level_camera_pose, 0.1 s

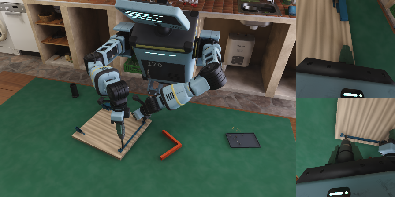R -135 738 754, -3 100 0, 10 0 99, 35. L -80 859 974, -47 74 48, 72 0 69, 0. Base. Camera 889, -1 60 80, 100 1 0
R466685438497600500510500599035 L480715494453574548572500569000 B500500500

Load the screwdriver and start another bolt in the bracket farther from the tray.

R466683438497600501510500599025 L480716494454575548572500569000
